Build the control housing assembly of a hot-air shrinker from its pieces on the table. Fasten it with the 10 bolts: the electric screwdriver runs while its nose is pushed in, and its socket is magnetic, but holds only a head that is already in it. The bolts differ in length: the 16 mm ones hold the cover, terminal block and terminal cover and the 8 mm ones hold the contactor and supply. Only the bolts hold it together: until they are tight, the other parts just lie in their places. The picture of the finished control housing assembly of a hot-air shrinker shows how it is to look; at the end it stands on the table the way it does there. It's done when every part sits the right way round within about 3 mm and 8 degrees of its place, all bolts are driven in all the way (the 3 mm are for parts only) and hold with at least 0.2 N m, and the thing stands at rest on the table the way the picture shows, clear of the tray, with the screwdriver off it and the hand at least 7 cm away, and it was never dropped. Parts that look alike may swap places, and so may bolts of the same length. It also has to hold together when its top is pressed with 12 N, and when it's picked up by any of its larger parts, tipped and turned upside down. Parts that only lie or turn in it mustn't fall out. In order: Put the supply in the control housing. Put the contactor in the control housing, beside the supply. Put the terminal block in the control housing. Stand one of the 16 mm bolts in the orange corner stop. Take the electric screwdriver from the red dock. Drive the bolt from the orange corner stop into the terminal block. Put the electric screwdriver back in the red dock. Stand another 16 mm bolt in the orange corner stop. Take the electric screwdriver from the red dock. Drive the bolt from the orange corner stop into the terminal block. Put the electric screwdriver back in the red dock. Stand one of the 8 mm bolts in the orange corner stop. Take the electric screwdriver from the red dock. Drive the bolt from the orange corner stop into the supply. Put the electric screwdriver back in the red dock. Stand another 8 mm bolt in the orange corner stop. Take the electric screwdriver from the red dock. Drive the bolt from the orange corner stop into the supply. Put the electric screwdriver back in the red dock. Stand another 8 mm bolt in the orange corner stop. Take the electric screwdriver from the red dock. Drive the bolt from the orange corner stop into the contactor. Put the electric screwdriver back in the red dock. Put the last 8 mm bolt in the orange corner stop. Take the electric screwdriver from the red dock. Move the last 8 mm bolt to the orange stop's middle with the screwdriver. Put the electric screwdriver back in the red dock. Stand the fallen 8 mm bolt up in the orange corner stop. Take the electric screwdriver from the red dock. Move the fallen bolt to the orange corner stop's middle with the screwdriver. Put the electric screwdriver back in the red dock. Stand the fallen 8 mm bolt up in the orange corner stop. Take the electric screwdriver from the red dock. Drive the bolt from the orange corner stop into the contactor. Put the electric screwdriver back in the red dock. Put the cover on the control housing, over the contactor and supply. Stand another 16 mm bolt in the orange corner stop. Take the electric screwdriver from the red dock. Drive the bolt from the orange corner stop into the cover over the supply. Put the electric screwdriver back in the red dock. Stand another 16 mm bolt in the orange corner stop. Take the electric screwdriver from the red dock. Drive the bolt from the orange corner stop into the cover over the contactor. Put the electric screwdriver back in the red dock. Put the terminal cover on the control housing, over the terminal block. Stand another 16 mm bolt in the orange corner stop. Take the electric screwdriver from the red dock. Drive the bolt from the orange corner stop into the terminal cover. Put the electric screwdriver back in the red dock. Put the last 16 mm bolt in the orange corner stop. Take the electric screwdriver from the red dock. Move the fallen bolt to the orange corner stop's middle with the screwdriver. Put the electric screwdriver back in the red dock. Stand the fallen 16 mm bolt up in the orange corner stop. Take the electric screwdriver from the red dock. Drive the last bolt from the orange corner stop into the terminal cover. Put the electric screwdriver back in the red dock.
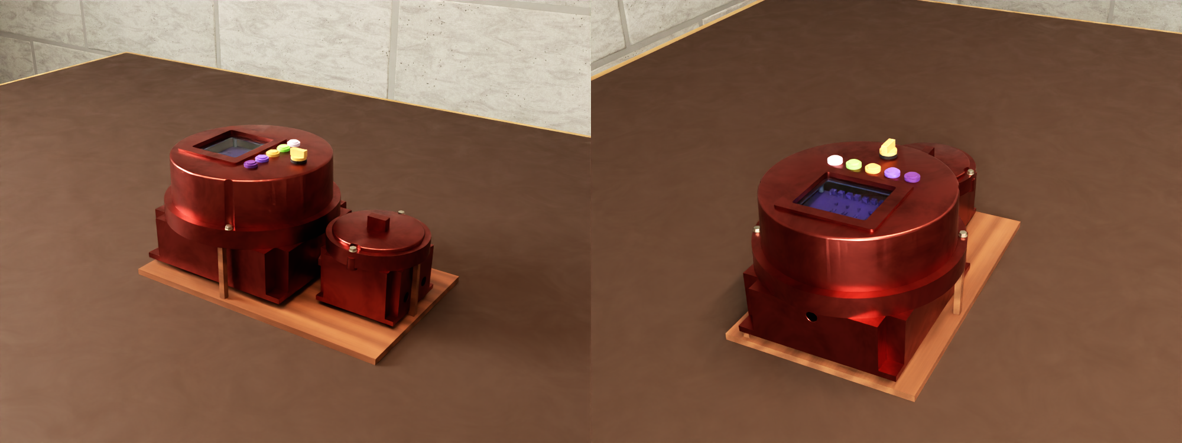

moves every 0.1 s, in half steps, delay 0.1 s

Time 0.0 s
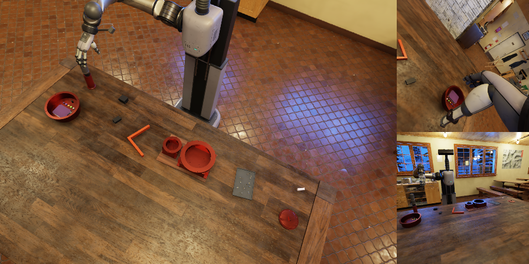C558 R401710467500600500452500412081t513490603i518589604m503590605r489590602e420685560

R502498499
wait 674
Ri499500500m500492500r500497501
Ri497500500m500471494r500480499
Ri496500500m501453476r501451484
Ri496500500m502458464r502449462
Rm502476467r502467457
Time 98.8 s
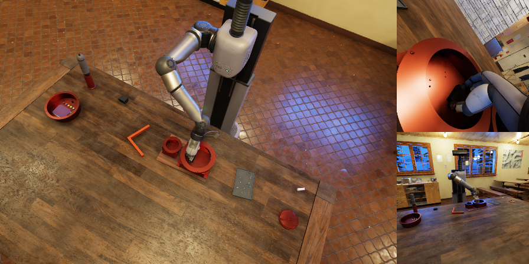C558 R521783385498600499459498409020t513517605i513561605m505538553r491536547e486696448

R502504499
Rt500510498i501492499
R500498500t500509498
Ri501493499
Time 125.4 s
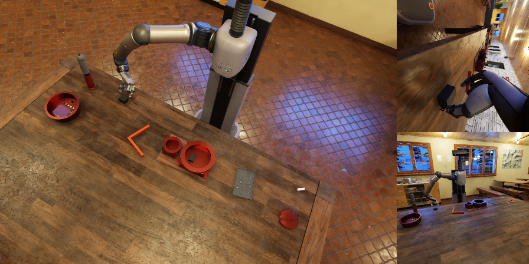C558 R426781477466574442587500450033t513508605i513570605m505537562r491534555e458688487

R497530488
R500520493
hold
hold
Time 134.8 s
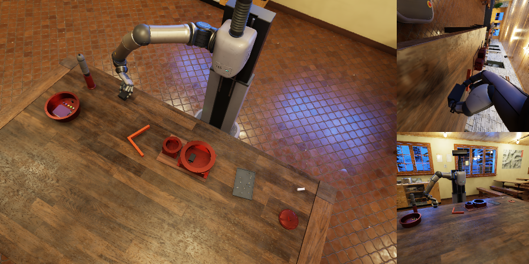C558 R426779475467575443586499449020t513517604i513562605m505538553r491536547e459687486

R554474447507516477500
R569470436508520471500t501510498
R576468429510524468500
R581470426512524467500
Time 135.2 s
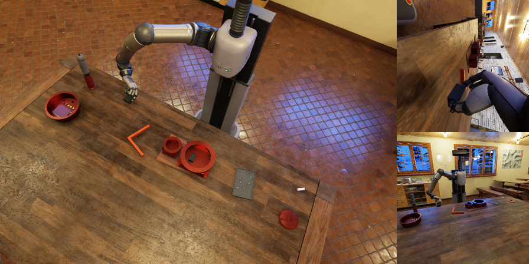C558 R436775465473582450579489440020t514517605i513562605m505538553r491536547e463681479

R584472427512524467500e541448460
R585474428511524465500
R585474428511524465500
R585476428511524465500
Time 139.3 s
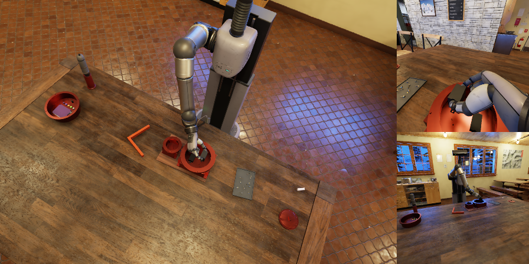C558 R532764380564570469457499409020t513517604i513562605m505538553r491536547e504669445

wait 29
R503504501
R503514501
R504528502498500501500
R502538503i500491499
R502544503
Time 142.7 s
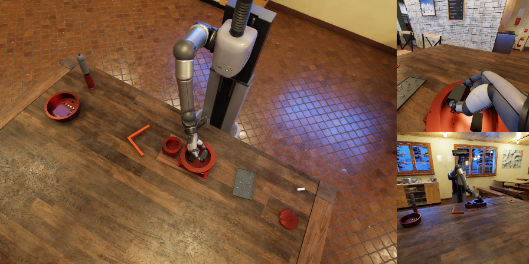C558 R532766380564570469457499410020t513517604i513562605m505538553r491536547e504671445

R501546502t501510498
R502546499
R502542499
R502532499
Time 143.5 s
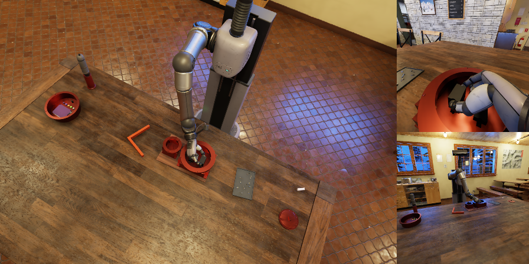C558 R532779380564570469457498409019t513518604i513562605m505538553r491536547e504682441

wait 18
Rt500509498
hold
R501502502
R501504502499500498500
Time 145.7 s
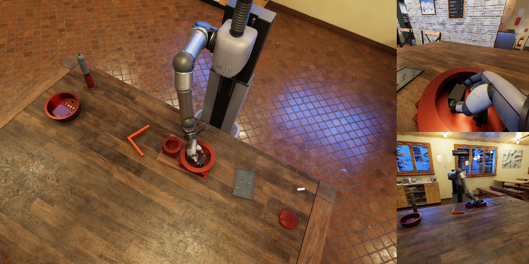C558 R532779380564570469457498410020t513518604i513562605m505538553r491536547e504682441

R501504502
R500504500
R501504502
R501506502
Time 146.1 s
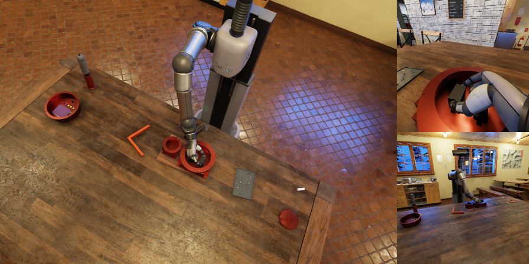C558 R532780380564570468457498410020t513518604i513562605m505538553r491536547e504683441

R501506502
hold
R501498502
Rt500509499
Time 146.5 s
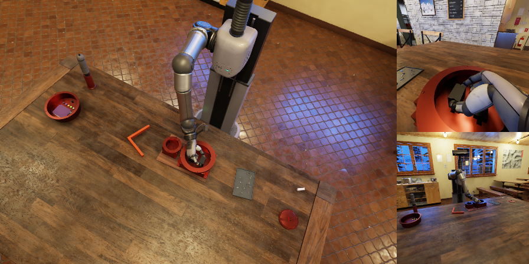C558 R532780380564569468457498410019t514518604i513562605m505538553r491536547e503684441

hold
hold
Rt500509498i500491498
hold
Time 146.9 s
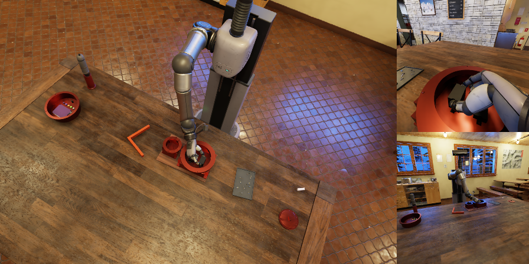C558 R532780380564570468457498410017t514519604i513561605m505538553r491536547e503684441

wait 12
Rt499509499
hold
hold
Rt500509498
hold
hold
Rt500507499i501492499
Rt500503500i501497500
Rt500499500i500501500
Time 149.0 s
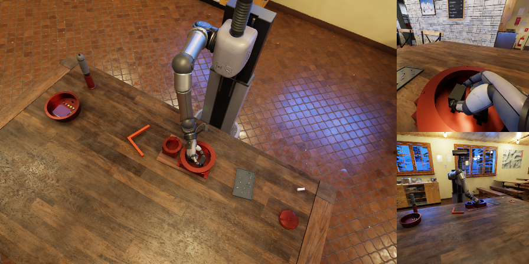C558 R532780380564570468457498410017t513519604i513561605m505538553r491536547e503684441

Rt500498500i500502500
Rt500497500i500503500
Rt500497500
hold
Rt500497500m500499504r500499503
Rt500496500i500502500m500498506r500498505
Rt500495500i500504500m500498506r500498506
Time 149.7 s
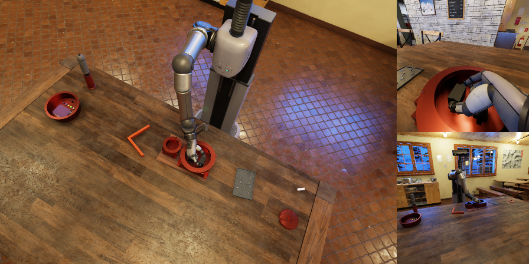C558 R532780380564570468457498410023t513515605i513564605m505538553r491536547e503684441

Rm500500505r500499505
Rm500501504r500500504
hold
hold
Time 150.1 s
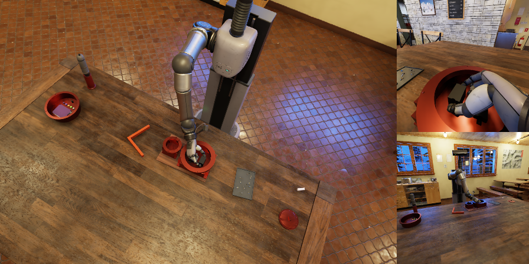C558 R532780380564570468457498410029t513511605i513568605m505536561r491534554e503684441

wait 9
R503496501
R503484501
R503470501
R500458500
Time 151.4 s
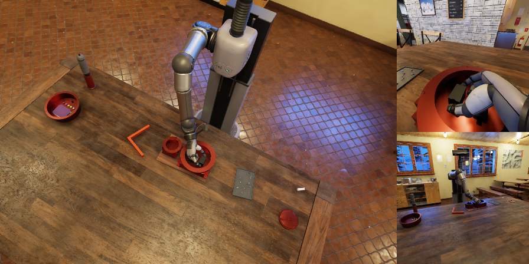C558 R532780380564570468457498410029t513510605i513568605m505537562r491534555e504683441

R499450498
R500446500
R503446501
R503452501
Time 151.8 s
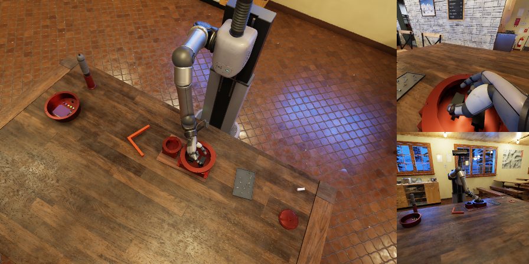C558 R532772380564570468457498410030t513510605i513568605m505537562r491534555e503676443

R503462501
R502476499
hold
hold
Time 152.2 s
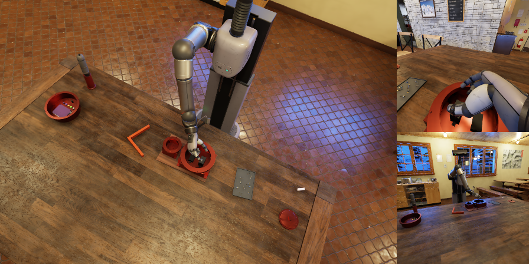C558 R532765380564570468457498410030t513510605i513568605m505537562r491534555e503670445

hold
R501498502
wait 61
R502486499
R500472500
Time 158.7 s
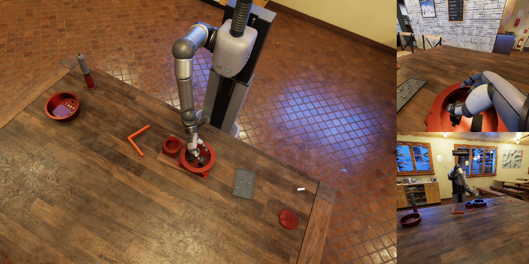C558 R532764380564570468457498410030t513510605i513568605m505537562r491534555e503669445

R501460502
R500460504
R499470503
R501484502
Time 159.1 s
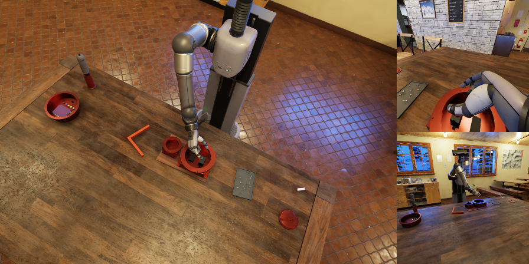C558 R532758380564570468457498410030t513510605i513568605m505537562r491534555e503665448

hold
hold
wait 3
B500501500
B498505500
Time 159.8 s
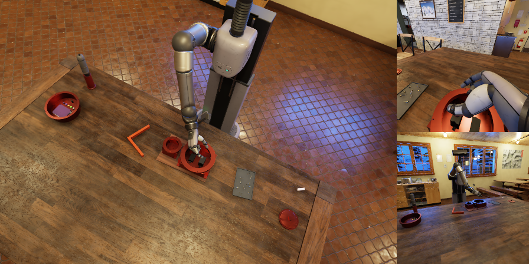C558 R532757380564570468457498410030t513510605i513568605m505537562r491534555e503663449

B496511500
B494518500
B493525500
B491531500
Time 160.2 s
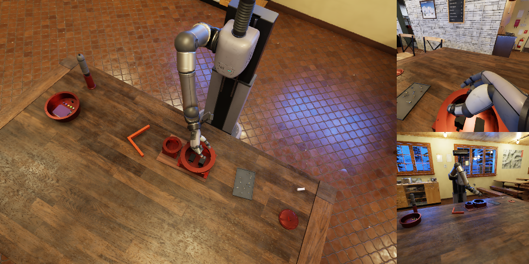C558 R536757379565569468457498410030t513510605i513568605m505537562r491534555e507663448

B489536500
B487541501
B485546501
B483551500
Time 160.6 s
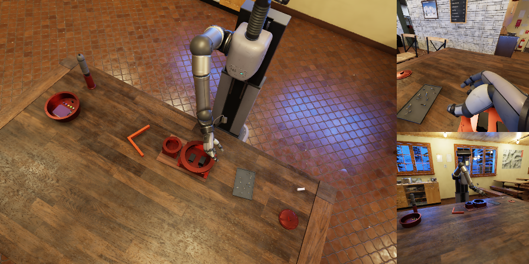C558 R552757376565569468458498409030t513510605i513568605m505537562r491534555e523663444

B482555500
B482559500
B481562501
B480565501
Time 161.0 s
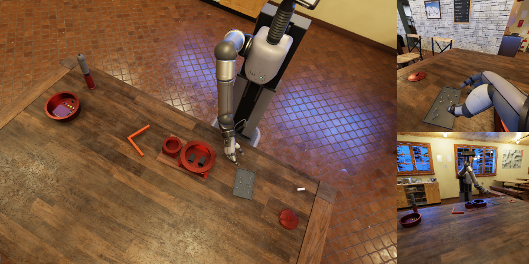C558 R577757371565570468458498409030t513510605i513568605m505537562r491534555e548663440

B479567500
B478568500
B478569501
B478569501
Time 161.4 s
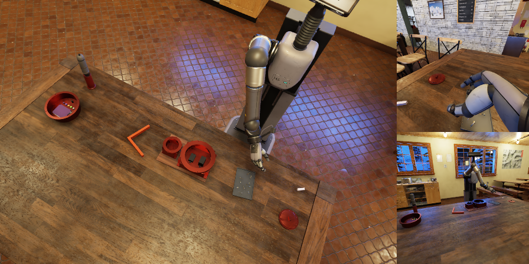C558 R607757365565570469458498409030t513510605i513568605m505537562r491534555e578663434

B478569500
B479568500
B479566500
B480564501
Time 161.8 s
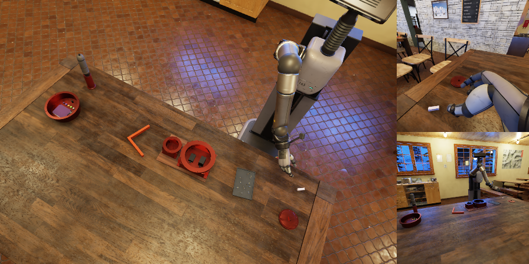C558 R638757359565570469458498409030t513510605i513568605m505537562r491534555e609663428

B481562501
B482559500
B482555500
B484550500
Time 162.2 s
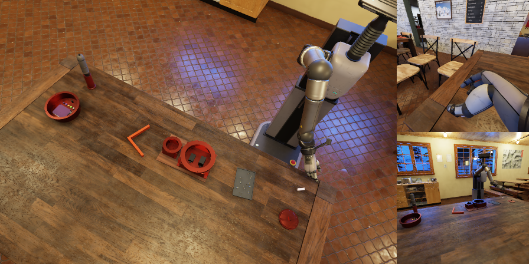C558 R667757354565570469458498409030t513510605i513568605m505537562r491534555e637663423

B486545501
B487540501
B489535500
B491530500
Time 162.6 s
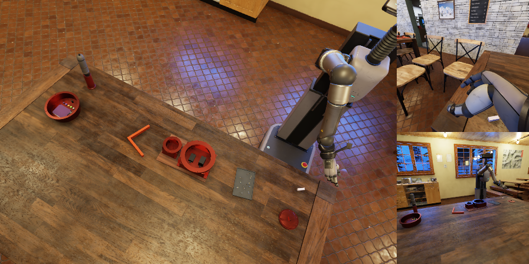C558 R688757350565570469458498409030t513510605i513568605m505537562r491534555e658663419

B493524500
B494517500
B496511500
hold
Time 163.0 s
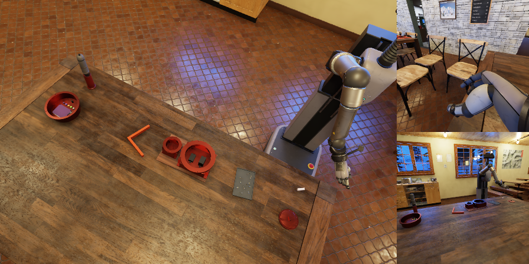C558 R699757348564570469458498409030t513510605i513568605m505537562r491534555e669663416

hold
hold
hold
hold
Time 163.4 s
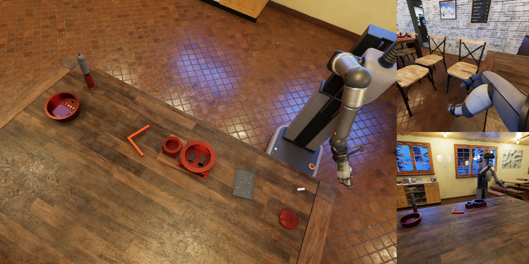C558 R700757348565570469458498409030t513510605i513568605m505537562r491534555e670663416

hold
hold
hold
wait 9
R495502503500504500500
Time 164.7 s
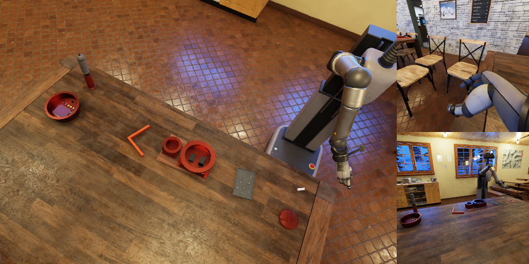C558 R700757348565570469458498409030t513510605i513568605m505537562r491534555e670663416

R486504504500510500500
R474510507500518500500
R461514510500526500500
R449520513499532498500
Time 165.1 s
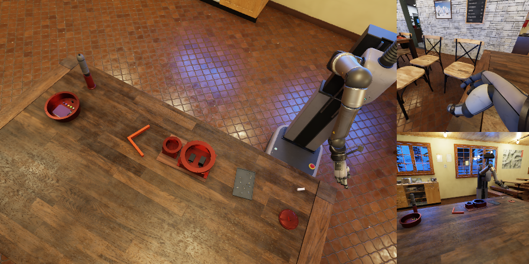C558 R696758348562569464452498413030t513510605i513568605m505537562r491534555e671663416

R441524515499538498500
R435526517497542499500
R435524517497544499500i500501500
R435524517499544498500
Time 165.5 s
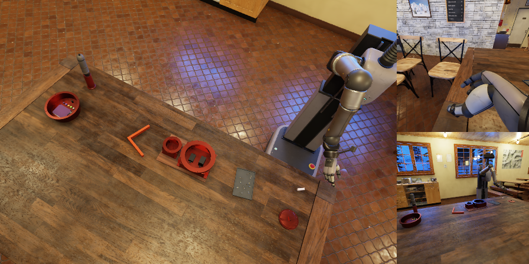C558 R685762351553568450433498426030t513510605i513568605m505537562r491534555e672665415

R436526518500544500500
R436526518500544500500
R437526516500544500500e509522488
R436524514499544498500
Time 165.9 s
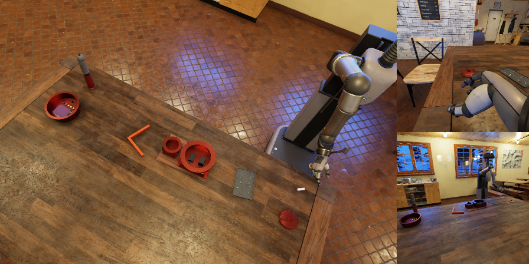C558 R673767354538568437415499447030t513510605i513569605m505537562r491534555e672668413

R436526514499544498500
R436526514499544498500
R437526516499544498500t500499500
R445526510498538501500
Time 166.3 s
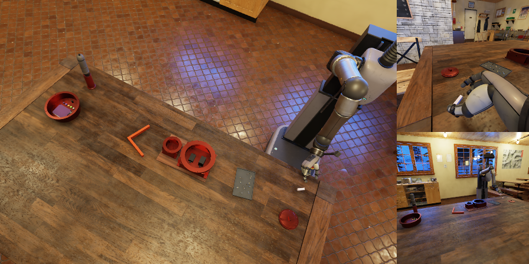C558 R661772356521567429404500472030t513510605i513569605m505537562r491534555e672672412

R458530505500530500500
R476532496500520500500
R490532492
R500524493
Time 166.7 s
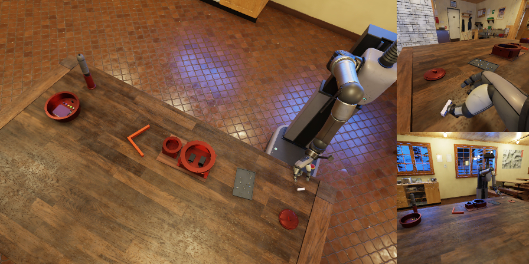C558 R653777356508567426401500489031t513509605i513569605m505537562r491534555e670678410

hold
hold
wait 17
R504498500
R511496498
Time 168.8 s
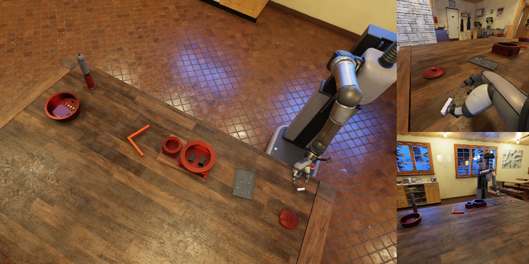C558 R653780356508567426401500490031t513509605i513569605m505537562r491534555e671681409

R517496497
R520496495
R517498497e500502500
hold
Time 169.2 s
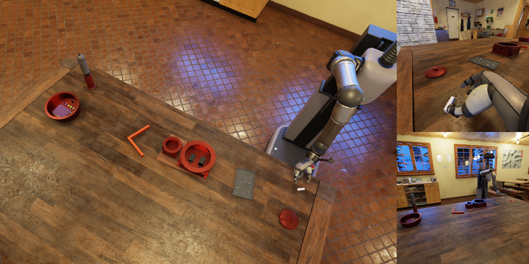C558 R655779355508567426401500490031t513509605i513569605m505537562r491534555e672681409

hold
hold
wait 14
R502502499
R503510493
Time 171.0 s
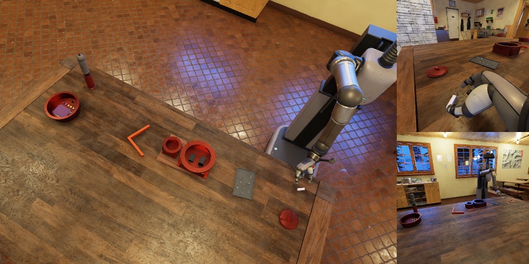C558 R656779355508567426401500490031t513509605i513569605m505537562r491534555e671681409

R503522489
R502532485
R504534483
R505530485
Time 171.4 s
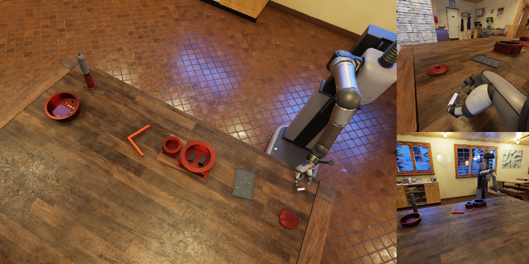C558 R657783353508567426401500490031t513509605i513569605m505537562r491534555e672685408

R504522491
hold
R502504499
hold
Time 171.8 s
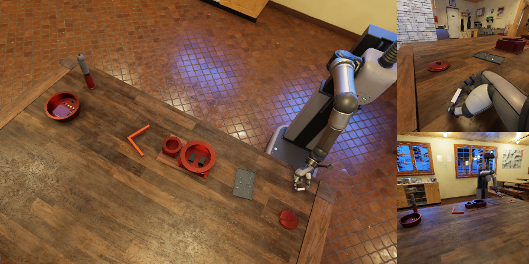C558 R657787351507567426401500490031t513509605i513569605m505537562r491534555e672690407

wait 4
R501500502
R501504502
R503506501
R503506501
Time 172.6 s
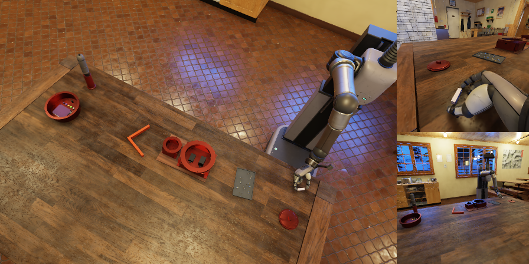C558 R657788351508567426401500490031t513509605i513569605m505537562r491534555e672690407

R503504501
R503504501t499500500
R500498500
hold
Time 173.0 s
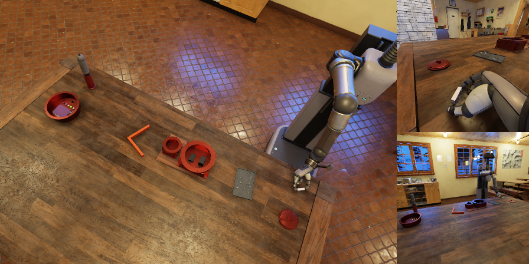C558 R657789351507567426401500490031t514510605i513569605m505537562r491534555e672691407

Rt498500500i499500500
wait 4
R503500501t499501500i500499500
Rt500506500i501494500m500500499r500500499
Rm500500497r500500497
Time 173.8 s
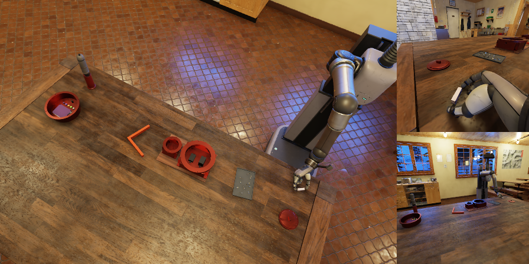C558 R657788351508567426401500490031t513509605i512569605m505537562r491534555e672691407

Rt500507500i501494500
Rt499498500i500503500m500500502r500500502
R500500500
Rt498495500
